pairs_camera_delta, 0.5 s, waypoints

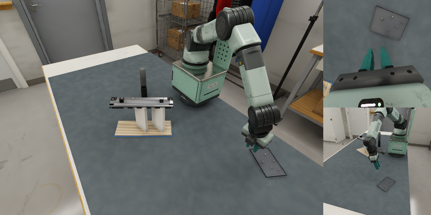R 383 162 736, 24 62 75, 58 52 -62, 22. Camera 1482, 0 -76 -65

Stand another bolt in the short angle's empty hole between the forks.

position x=+87 y=+54 z=+57 rotation rx=-8.8 ry=-20.3 rz=-5.3
